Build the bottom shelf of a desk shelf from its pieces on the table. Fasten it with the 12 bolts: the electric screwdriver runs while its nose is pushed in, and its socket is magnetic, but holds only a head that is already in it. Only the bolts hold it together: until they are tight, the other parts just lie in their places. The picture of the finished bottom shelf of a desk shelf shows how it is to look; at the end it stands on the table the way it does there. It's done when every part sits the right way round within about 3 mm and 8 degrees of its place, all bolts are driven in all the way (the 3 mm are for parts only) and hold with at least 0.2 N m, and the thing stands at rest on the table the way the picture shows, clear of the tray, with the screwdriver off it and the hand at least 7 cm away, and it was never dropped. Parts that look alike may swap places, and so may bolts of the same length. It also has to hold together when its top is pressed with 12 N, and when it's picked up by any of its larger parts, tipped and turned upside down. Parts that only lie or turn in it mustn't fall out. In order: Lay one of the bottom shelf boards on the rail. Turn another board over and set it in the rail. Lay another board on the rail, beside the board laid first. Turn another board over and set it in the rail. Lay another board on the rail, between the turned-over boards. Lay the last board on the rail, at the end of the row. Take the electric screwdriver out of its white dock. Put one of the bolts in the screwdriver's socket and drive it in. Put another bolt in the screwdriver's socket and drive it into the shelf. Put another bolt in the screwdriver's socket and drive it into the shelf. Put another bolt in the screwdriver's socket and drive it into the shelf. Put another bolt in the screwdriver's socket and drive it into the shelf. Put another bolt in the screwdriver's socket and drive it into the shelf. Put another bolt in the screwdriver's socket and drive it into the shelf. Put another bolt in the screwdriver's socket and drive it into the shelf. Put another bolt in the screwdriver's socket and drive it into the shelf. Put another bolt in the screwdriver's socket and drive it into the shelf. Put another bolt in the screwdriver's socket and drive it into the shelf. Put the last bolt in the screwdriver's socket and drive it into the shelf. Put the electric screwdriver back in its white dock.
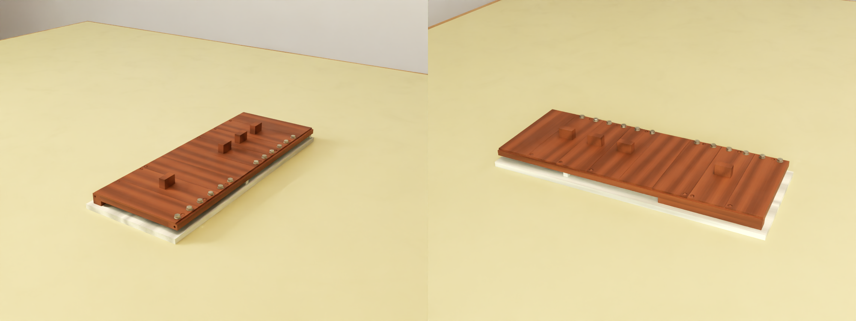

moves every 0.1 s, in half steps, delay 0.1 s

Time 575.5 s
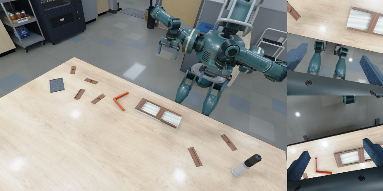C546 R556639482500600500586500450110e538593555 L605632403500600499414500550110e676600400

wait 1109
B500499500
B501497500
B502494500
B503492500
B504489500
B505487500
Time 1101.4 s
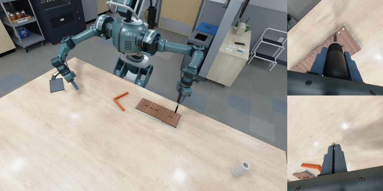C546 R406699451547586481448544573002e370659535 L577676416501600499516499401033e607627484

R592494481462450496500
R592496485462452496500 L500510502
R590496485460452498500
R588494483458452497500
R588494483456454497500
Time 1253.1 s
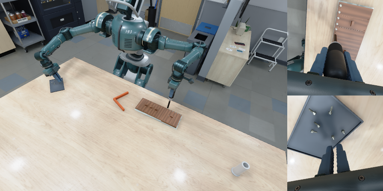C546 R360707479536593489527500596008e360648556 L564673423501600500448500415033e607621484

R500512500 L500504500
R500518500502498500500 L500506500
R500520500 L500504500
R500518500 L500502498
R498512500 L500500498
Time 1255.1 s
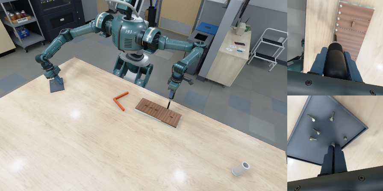C546 R360712479536593490526500597002e361650555 L564675423501600500448500415033e607621484

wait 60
R500498500
R500490500 L500500500
R506478498498496500500 L500502500
R518468492494488500500 L500502500
R538466484488478498500 L498504500
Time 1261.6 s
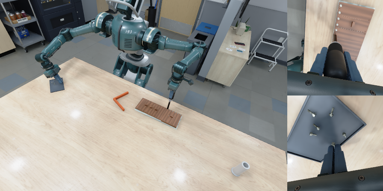C546 R361708479537593490522501598002e361649555 L564675423501600500448500415033e607621484

R566472477480462496500 L498506500
R586480471474450496500 L500508500
R592482469470446498500 L500510500
R592482469470446498500 L500510500
R594482467470446498500 L500510500
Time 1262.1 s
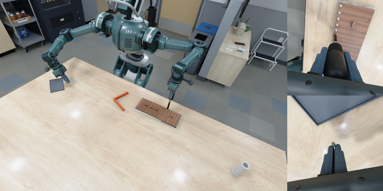C546 R383702471544589487479525595002e362651553 L564676423501600500448500415033e606621484

R594482465468448498500
R594484467466450498500 L502510498
R592490467466450498500
R592494467464450498500
R590494467464450500500
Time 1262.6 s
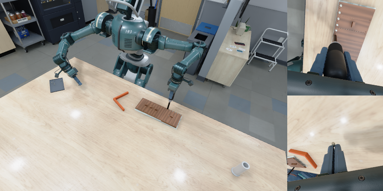C546 R409699462553583483440551561002e366656545 L564676423500600500448500415033e606621484

R588492471464452502500
R590492471462452502500
R592492469460452500500
R592496469460454502500 L500508500
R592498469458456501500
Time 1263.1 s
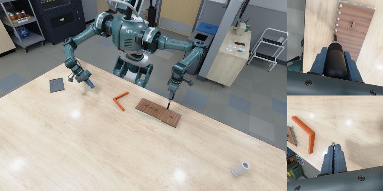C546 R434697453561577480423563507002e373661534 L564676423501600500448500415033e606621484

R594498469458456501500 L500510500
R592500469456456503500
R590500469456458503500
R592500469456458503500
R592502467454458503500
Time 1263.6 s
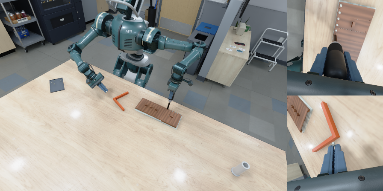C546 R459697445568570477430552451002e385667523 L564677423501600500448500415033e606621484

R592504469452460505500
R590506469452462505500 L500508500
R592506467452462505500
R588508469454464505500
R576504473460470506500 L500510500
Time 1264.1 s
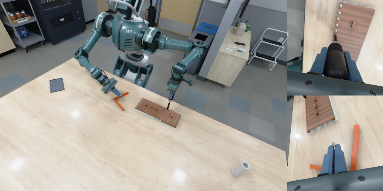C546 R484698436574562474454518413002e400670512 L564677423501600500448500415033e606621484

R560504479468478504500
R540504484478484502500
R520504492488492502500
R508500496
R502500498498500500500
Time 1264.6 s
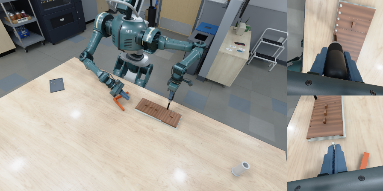C546 R494698433576559472466500406002e408671509 L564677423501600500448500415032e606621484

hold
L500508500
hold
hold
hold
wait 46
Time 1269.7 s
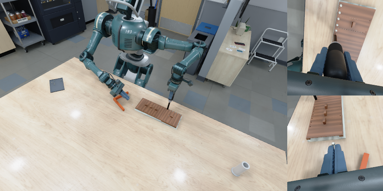C546 R494698433576558472466500406002e408671509 L564677423501600500448500415033e606621484

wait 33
L500506500
L500504500
L502502498500500502500
L506500496502500504500
L512500492506500510500
L520504488510500516500
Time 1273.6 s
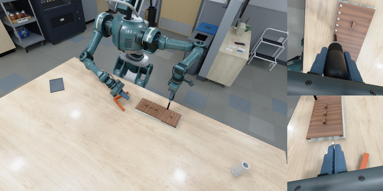C546 R494698433576558472466500406002e408671509 L565676422497600502448500415033e607621484

L528506484514500522500
L532508482516500526500
L532510480516500528500
L532512482516500526500
L526512484512500522500
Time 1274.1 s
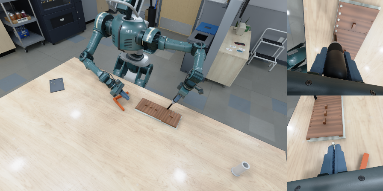C546 R494698433576559472466500406002e408671509 L573678418472595516448499415033e606622481

L518508488510500516500
L510502492504500508500
L504492496
L502474498
L492462504498498498500
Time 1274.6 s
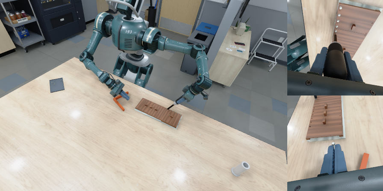C546 R494698433576559472466500406002e408671509 L576676416465591520448499415033e605623479

L466460512494494494500
L438464519490492492500e510500522
L416466529488490492500
L406468533488490492500
L404472535488488490500
